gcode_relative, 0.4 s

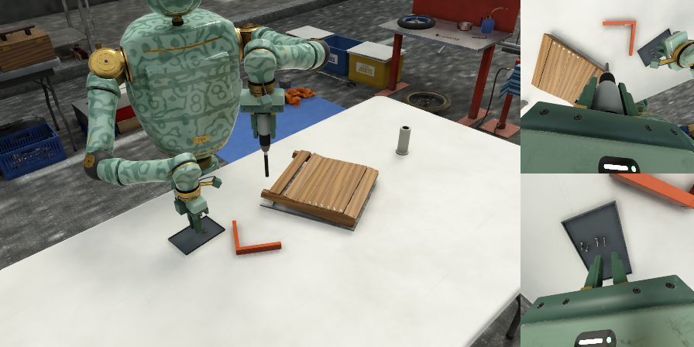R 483 -132 43, 0 0 -100, 97 26 0, 16. L 522 92 320, 0 0 -100, -50 -87 0, 36. Base. Camera 1468 -292 893, -77 30 -57, 40 92 -6

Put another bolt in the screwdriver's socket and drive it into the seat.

T1 G91 G1 X-0.2 Y-0.1 Z-18.9 A-0.2 B0.1 C-0.4 S11.7
T2 G91 G1 X0.0 Y0.0 Z0.0 A0.0 B0.0 C0.0 S26.3
